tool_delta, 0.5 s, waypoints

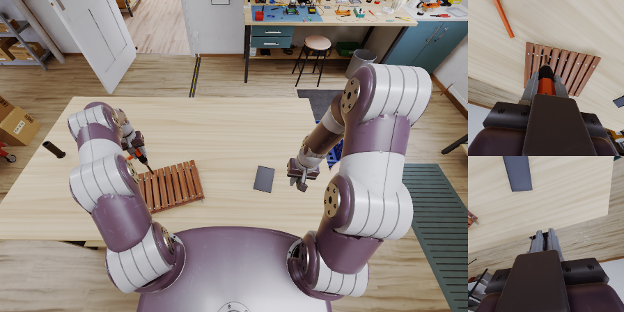R 231 677 331, -1 100 -1, 99 1 -14, 12. L -424 742 500, 0 100 -1, 95 0 32, 31. Base. Camera 1731, 0 83 55, 100 0 0

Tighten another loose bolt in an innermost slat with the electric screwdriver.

R500500500500500500500 L493501508501500500469 B500500500
